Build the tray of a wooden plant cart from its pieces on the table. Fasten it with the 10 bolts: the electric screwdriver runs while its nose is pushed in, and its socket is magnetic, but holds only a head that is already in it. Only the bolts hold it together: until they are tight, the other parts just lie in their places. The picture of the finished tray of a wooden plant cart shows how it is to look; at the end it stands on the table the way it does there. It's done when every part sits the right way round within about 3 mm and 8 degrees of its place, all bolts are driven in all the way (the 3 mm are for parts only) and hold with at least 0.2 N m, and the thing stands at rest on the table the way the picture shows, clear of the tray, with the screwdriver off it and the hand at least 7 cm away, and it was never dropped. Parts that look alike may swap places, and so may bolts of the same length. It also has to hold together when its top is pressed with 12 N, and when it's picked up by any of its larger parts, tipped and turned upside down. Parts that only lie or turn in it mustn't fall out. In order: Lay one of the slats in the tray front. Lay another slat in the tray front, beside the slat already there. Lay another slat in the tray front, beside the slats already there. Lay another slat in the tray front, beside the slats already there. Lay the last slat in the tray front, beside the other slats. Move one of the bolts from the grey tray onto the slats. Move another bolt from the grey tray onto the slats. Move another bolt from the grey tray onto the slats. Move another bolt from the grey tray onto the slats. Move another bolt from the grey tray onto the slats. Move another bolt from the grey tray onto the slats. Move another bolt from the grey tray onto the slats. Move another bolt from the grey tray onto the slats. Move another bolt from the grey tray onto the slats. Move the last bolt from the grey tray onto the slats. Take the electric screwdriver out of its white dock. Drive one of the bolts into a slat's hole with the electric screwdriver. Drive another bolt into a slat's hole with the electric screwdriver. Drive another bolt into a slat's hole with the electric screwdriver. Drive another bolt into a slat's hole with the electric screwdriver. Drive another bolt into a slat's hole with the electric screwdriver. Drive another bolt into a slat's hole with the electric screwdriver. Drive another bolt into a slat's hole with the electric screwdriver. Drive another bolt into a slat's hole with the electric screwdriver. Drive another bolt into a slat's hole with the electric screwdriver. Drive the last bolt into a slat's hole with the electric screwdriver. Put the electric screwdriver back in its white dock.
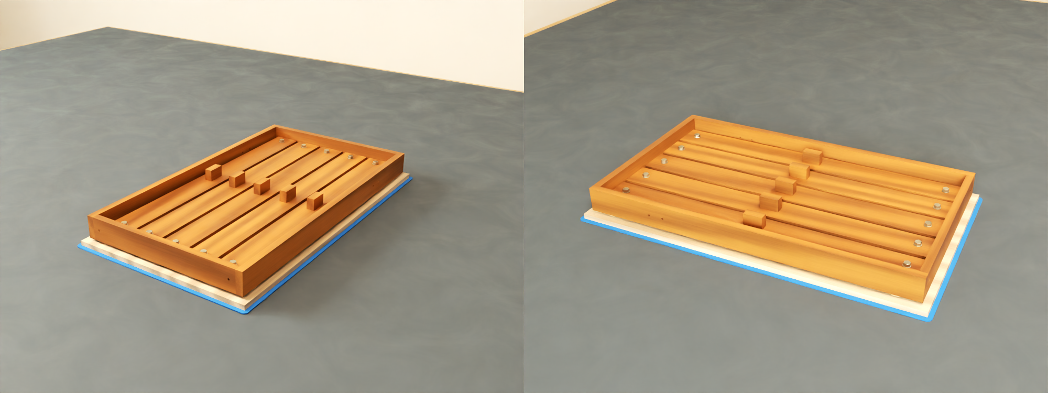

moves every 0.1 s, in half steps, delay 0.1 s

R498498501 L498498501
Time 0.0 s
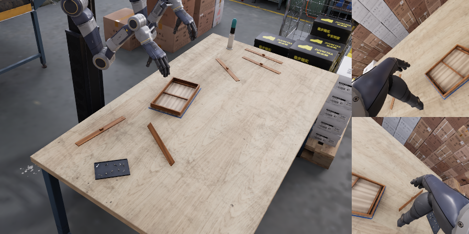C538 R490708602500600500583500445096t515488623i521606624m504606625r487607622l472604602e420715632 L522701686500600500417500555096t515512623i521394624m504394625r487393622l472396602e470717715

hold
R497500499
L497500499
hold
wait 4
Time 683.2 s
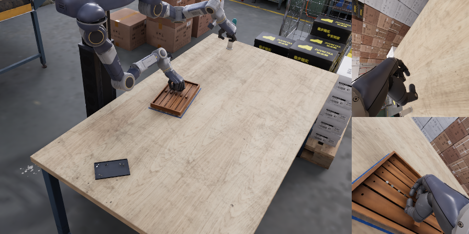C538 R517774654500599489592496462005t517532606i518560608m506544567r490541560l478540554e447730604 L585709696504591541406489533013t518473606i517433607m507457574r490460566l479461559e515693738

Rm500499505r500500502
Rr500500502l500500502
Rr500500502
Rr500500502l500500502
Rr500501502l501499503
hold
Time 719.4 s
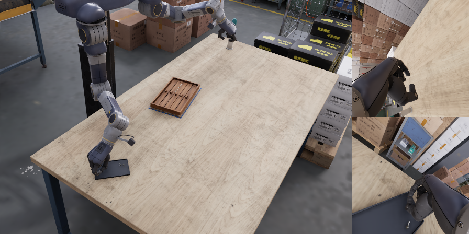C538 R435775492492599488442486420000t518539606i520552608m507545563r490543556l478542551e422737592 L585709696504591541406489533013t518473606i517433607m507457574r490460566l479461559e514693738

R499496498t501504498i500496498
R499484498
R500472500
R504468502502498499500t500503498m500500501r500500501
R510472505502494499500i500497498l500500501
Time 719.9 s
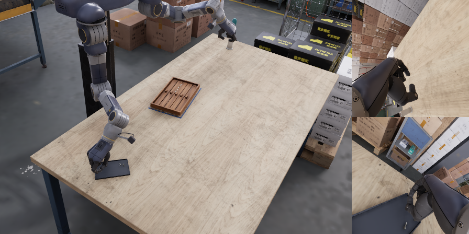C538 R436771492492599488443486419000t518539606i519552608m507545563r490543556l478542551e423737591 L585709696504591541406489533013t518473606i517433607m507457574r490460566l479461559e514693738

R523478509500490500500m500500502
R535486514500488500500r500500501l501499501
R548490519503482501500
R557488526503478501500l501499501
R567488535503474501500m500500501r500500501
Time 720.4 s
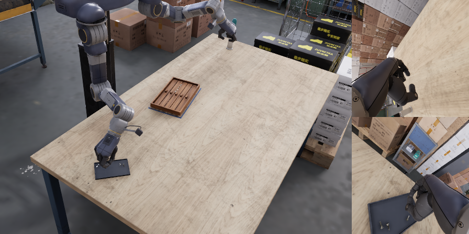C538 R445766496493599489453487413000t518539606i519552608m507545565r490543557l479541552e422737591 L585709696504591541406489533013t518473606i517433607m507457574r490460566l479461559e514693738

R577488543503470501500
R581490550503468501500
R580490556503466501500
R579490561503466501500
R578490567503466501500
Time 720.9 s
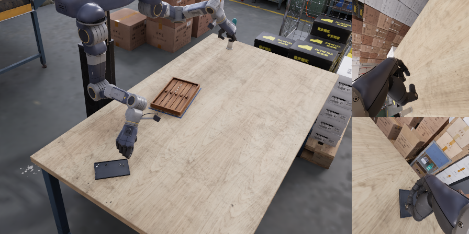C538 R467763509495599489481488403000t518539606i519552608m507545565r490542558l479541553e420737593 L585709696504591541406489533013t518473606i517433607m507457574r490460566l479461559e514693738

R574492572503468501500
R569494575503468501500
R564496575503468501500
R561498577503468501500
R557498582503468501500
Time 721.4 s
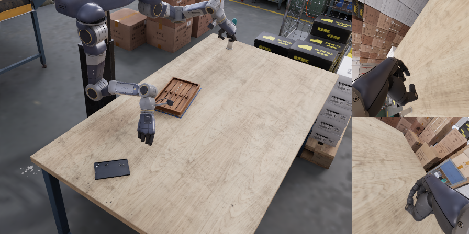C538 R487761530497599489512490401000t518539606i519552608m507545565r490542558l479541553e418737594 L585709696504591541406489533013t518473606i517433607m507457574r490460566l479461559e514693738

R553498584503468501500
R550498587501466502500
R547498589502466503500
R542500592504468502500
R537502592503468501500
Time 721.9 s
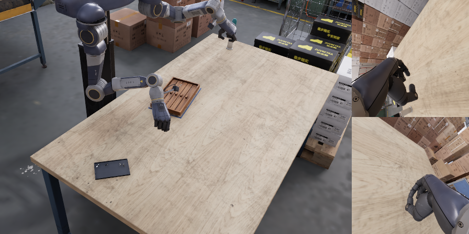C538 R502761554498599490542492409000t518539606i519552608m507545565r490542558l479541553e417737593 L585709696504591541406489533013t518473606i517433607m507457574r490460566l479461559e514693738

R534504595501468502500
R529506598501468502500
R522506598501466502500
R517506598501466502500
R512508601501466502500
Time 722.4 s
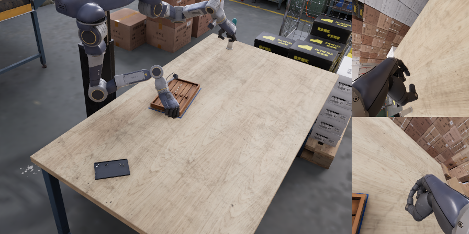C538 R510763581499599490568493427000t518539606i519552608m507545565r490542558l479541553e418737592 L585709696504591541406489533013t518473606i517433607m507457574r490460566l479461559e514693738

R507508600501468502500
R503510595502468503500
R498510587501470502500
R492508576501474502500
R490508566501478502500
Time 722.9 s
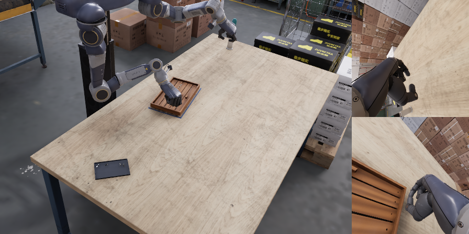C538 R512765607499599490586495450000t518539606i519552608m507545565r490542558l479541553e421737592 L585710696504591541406489533013t518473606i517433607m507457574r490460566l479461559e514693738

R492506550501482502500
R493510538500488500500
R495518522500492500500
R495524510
R497524502
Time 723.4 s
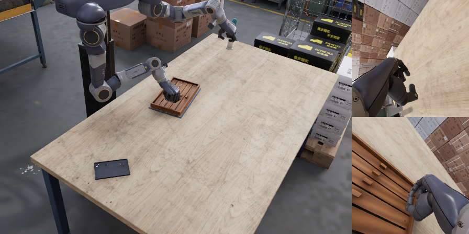C538 R510769617499599489592497461000t518539606i519552608m507545565r490542558l479541553e421737592 L585709696504591541406489533013t518473606i517433607m507457574r490460566l479461559e514693738

R498522501
R497516499
R497510499
hold
hold
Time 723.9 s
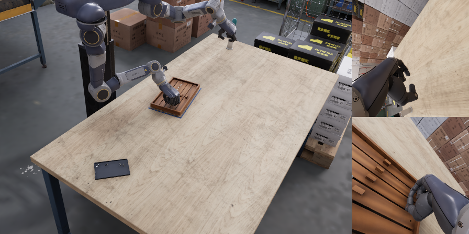C538 R510774618499599489592497461000t518539606i519552608m507545565r490542558l479541553e420737592 L585709696504591541406489533013t518473606i517433607m507457574r490460566l479461559e514693738

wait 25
R499502498
hold
hold
R497500499
hold
hold
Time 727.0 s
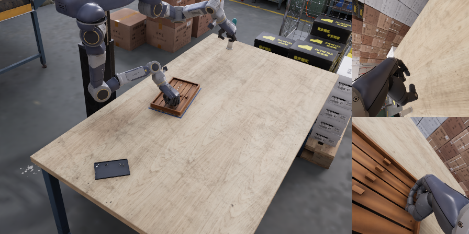C538 R510774618499599490592497461000t518539606i519552608m507545565r490542558l479541553e420737592 L585709696504591541406489533013t518473606i517433607m507457574r490460566l479461559e514693738

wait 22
Rt500501499i500498499
Rt500501500i500499500
Rt500499500i500501500
Rt500497500i500503500
Rt500495500i499505500
Rt500491501i499511500m500500502r500500502l500500502
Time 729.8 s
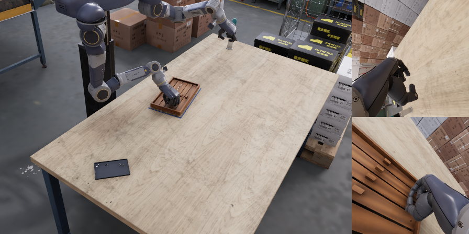C538 R510774618499599490592497461000t518538606i519553608m507545566r490542558l479541553e420737592 L585709696504591541406489533013t518473606i517433607m507457574r490460566l479461559e514693738

Rt499489502i498513500
Rm500499507r500498506l500499505
Rt499496500
Rt500499499m499499505r500499504l500499504
Rm499500502r500500502
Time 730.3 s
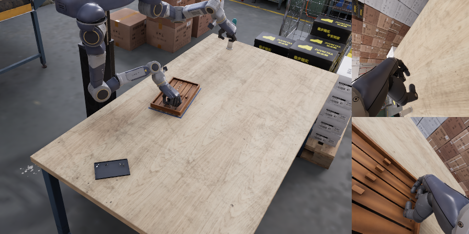C538 R510774618499599490592497461014t517526607i517567608m507544572r490541564l479540557e420737592 L585709696504591541406489533013t518473606i517433607m507457574r490460566l479461559e514693738

hold
Rm500500501
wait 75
R497490499
R497478499t500502500i500497500
R498462501t501505500i501495500
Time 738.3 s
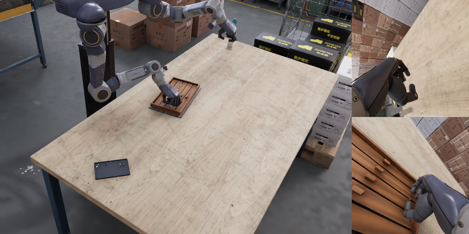C538 R510773618499599490592496461014t517526606i517568608m506543574r490541565l479539559e420737592 L585709696504591541406489533013t518473606i517433607m507457574r490460566l479461559e514693738

R499448498i501495500
R498446478500508500500i500495500
R497454454500520500500t500502500i500497500
R493468436502530499500
R490480424502536499500
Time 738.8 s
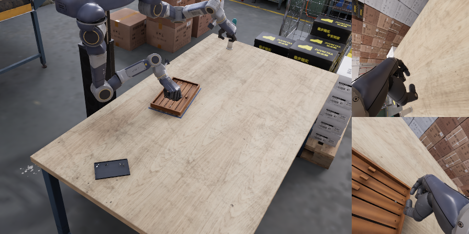C538 R510761611499600490588496452005t518532607i518561608m506543574r490541565l479539559e423737592 L585709696504591541406489533013t518473606i517433607m507457574r490460566l479461559e514693738

R487488416502540499500t500500499i501497499
R484488415502540499500t500504498i501494497m500500497r500500498l500500498
R479490414500538500500t500506497i501492496r500500497
R475492412499538498500t500500501i500502501m500500501r500499501l500500501
R472494411501538497500i499505502m500500502
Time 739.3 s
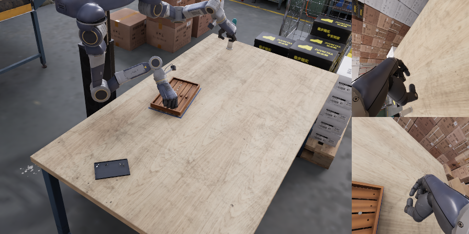C538 R506757588496600493565497424000t518536604i519555605m506543571r490541563l479539558e421737592 L585709696504591541406489533013t518473606i517433607m507457574r490460566l479461559e514693738

R468496412501538497500
R463498412500538500500m500500501
R460500411500538500500
R458502411501538497500
R456504412501540497500
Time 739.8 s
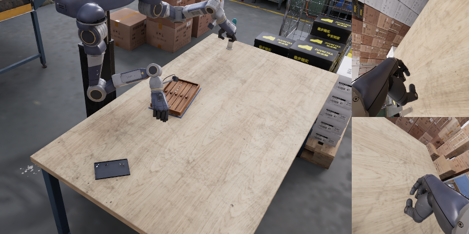C538 R497757564496600495533497406004t518533607i518561608m506543574r490540566l479539560e418737593 L585709696504591541406489533013t518473606i517433607m507457574r490460566l479461559e514693738

R454506416499540498500
R452508417499538498500
R449510419499538498500
R447512420499538498500
R445514424499538498500
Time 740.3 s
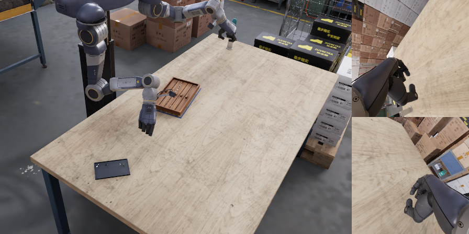C538 R484759541496600497496497400004t518533607i518561608m506543574r490540566l479539560e417737594 L585709696504591541406489533013t518473606i517433607m507457574r490460566l479461559e514693738

R444516427499538498500
R442518430499538498500
R438520433498538497500
R436522436498538497500
R436524441499538498500
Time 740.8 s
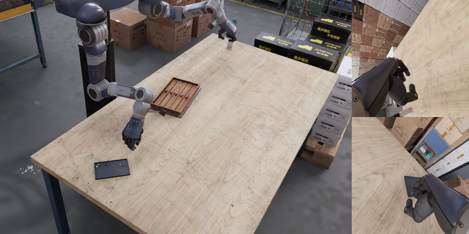C538 R469765521498600498461497408004t518533607i518561608m506543574r490540566l479539560e420737593 L585709696504591541406489533013t518473606i517433607m507457574r490460566l479461559e514693738

R443526451497536499500
R448524459497530499500
R460518471500522500500
R471512480500516500500
R485506491
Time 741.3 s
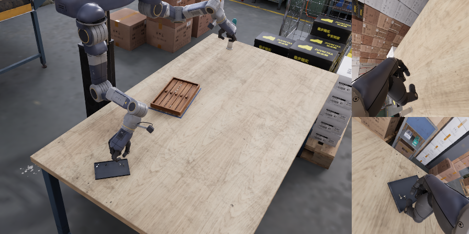C538 R456771510498600498437497422004t518533607i518561608m506543574r490540566l479539560e423737591 L585709696504591541406489533013t518473606i517433607m507457574r490460566l479461559e514693738

R493502497499504498500
hold
R498500501500500500500
hold
hold
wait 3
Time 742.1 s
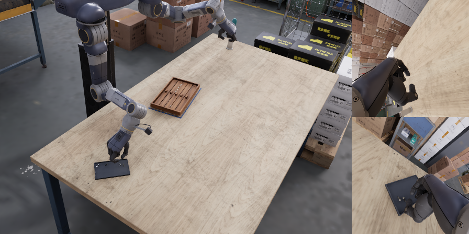C538 R454771509498600498435497424004t518533607i518561608m506543574r490540566l479539560e423737591 L585709696504591541406489533013t518473606i517433607m507457574r490460566l479461559e514693738

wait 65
R497500499
R497510499500498500500
R497520499
R497526499500498500500
R499526498500498500500
R500520500
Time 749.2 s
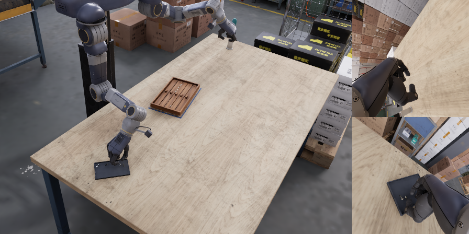C538 R454776509498600498436497423004t518533607i518561608m506543574r490540566l479539560e423737591 L585709696504591541406489533013t518473606i517433607m507457574r490460566l479461559e514693738

R498516501
R497512499
R497508499
hold
R498502501
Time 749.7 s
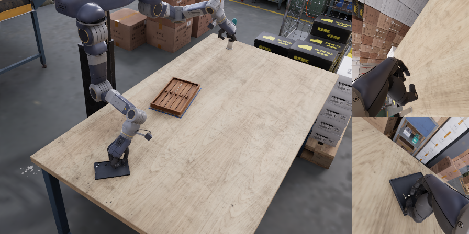C538 R454779509498600497436497423004t518533606i518561608m506543574r490540566l479539560e422737592 L585709696504591541406489533013t518473606i517433607m507457574r490460566l479461559e514693738

hold
R498500501500498500500
hold
R497500499
Rt499500500
hold
Rt500505500i501495500
hold
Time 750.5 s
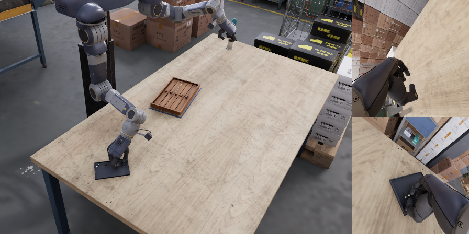C538 R454779509498600497437497422003t517533606i518561608m506543574r490540566l479539560e422737592 L585709696504591541406489533013t518473606i517433607m507457574r490460566l479461559e514693738

hold
Ri500495500
Ri500495500
R498496501t500501500
R498500501t500499499i500498499
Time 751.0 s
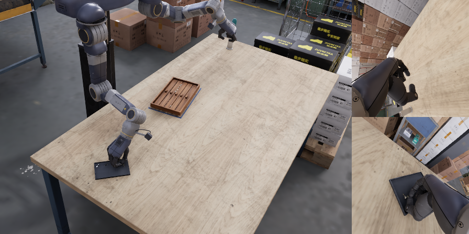C538 R454779509498600497437497423000t518538606i519553608m506543574r490540566l479539560e422737592 L585709696504591541406489533013t518473606i517433607m507457574r490460566l479461559e514693738

Rt500503498i501496498m500501498r500501498l500500498
R497502499t500505497i501494497m500500497r500500497
Rm500500497l501500497
Rm500500497r500500497
Rm500500497r500500497l501501497
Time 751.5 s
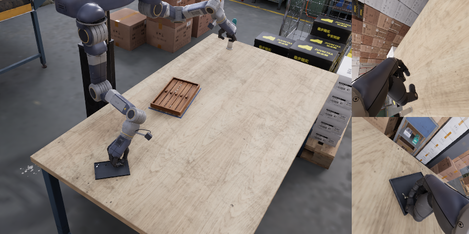C538 R454779509498600497437497422000t517538606i519552608m506543571r490540563l479539557e422737592 L585709696504591541406489533013t518473606i517433607m507457574r490460566l479461559e514693738

Rm500500497
Rm500500497r500500497l500500498
Rm500500497l500500498
R497496499m500500497r500500497l500500498
R497492499m500500497l500500498
R497490499r499501498l500501498
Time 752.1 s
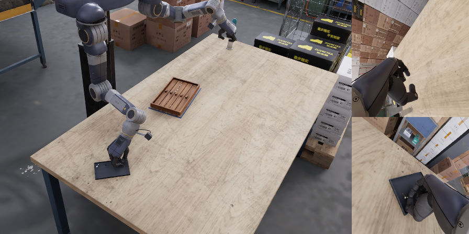C538 R454779509498600497437497422000t517538606i519552608m507544566r491540559l479540554e422737592 L585709696504591541406489533013t518473606i517433607m507457574r490460566l479461559e514693738

R500488500m500501498
R500488500
R499488498m500501499r500502499l500501499
R497490499t501505498
R497492499
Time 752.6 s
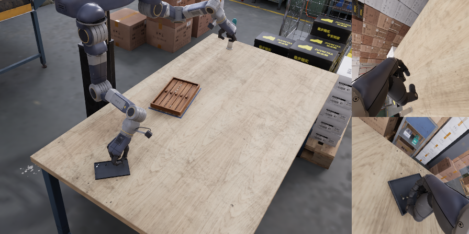C538 R454776509498600497437497422000t517538606i519552608m507545563r490541557l479541552e422737592 L585709696504591541406489533013t518473606i517433607m507457574r490460566l479461559e514693738

Rr500501499
Rt501506497
hold
hold
hold
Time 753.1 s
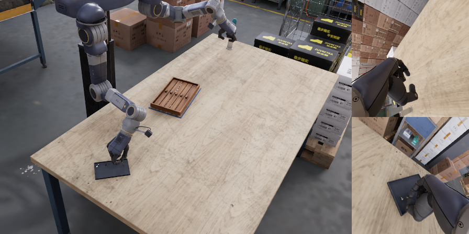C538 R454775509498600497437497422000t517538606i519552608m507545563r490543556l478542551e422737592 L585709696504591541406489533013t518473606i517433607m507457574r490460566l479461559e514693738

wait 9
R498498501
R498488501t501505498
R498476501i501496497
R503470501r500500501
R507470503500498500500t501504498i501496498m500500501l500500501
R518476505500492500500
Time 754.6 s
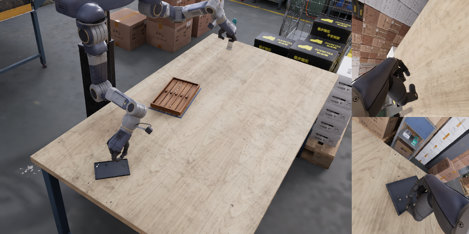C538 R455770510498600497437497422000t518539606i519551608m507545563r490543556l478542551e423737591 L585709696504591541406489533013t518473606i517433607m507457574r490460566l479461559e514693738

R528482511499488498500m500500502r500500501l500499501
R541488517499482498500i500497498
R550492523499478498500r500499501l501499501
R560490528498472497500
R568488537498468497500m500500501
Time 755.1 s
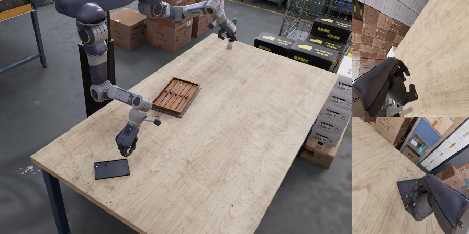C538 R466766514499600496450496413000t518539606i519551608m507545565r490542558l478541552e424737591 L585709696504591541406489533013t518473606i517433607m507457574r490460566l479461559e514693738

R574490546500466496500
R575492552500464496500r500500501
R574490557500462496500
R570490562500462496500
R564492568500462496500
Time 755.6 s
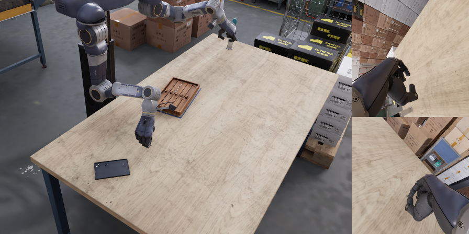C538 R487763528504600495482496402000t518539606i519551608m507545566r490542559l479541553e423737591 L585709696504591541406489533013t518473606i517433607m507457574r490460566l479461559e514693738

R562492572501462494500
R557494575501462494500
R550496579501462494500l500500501
R546498584501462494500
R542498585501464494500
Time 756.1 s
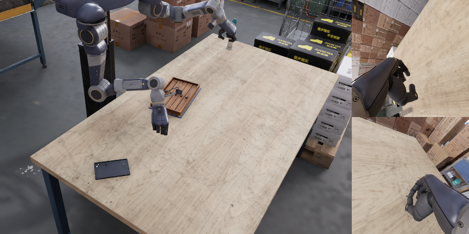C538 R504762549510600498518496402000t518539606i519551608m507545566r490542559l479541553e421737592 L585709696504591541406489533013t518473606i517433607m507457574r490460566l479461559e514693738

R538500587502462496500
R533502590502462496500
R527504592502462496500
R522504590504462495500
R516504592504462495500
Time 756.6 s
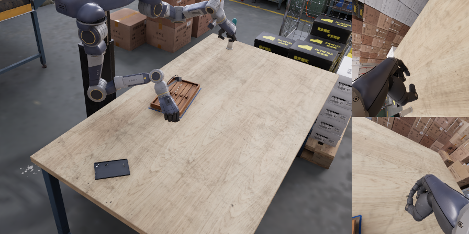C538 R514762574512599503551497414000t518539606i519551608m507545566r490542559l479541554e418737593 L585709696504591541406489533013t518473606i517433607m507457574r490460566l479461559e514693738

R511506595502462496500
R503510595502462496500
R497510592505464497500
R490510589505466497500
R486508582503466498500
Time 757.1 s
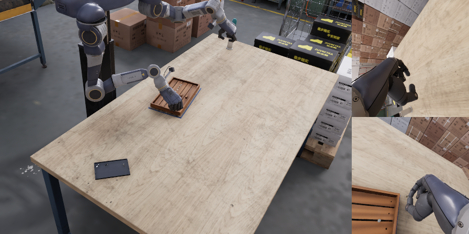C538 R516765600513599511578497437000t518539606i519551608m507545566r490542559l479541554e414737593 L585709696504591541406489533013t518473606i517433607m507457574r490460566l479461559e514693738

R486508571503470498500
R485508559503476498500
R487508546503480498500
R487510536502484499500
R491516523502490499500
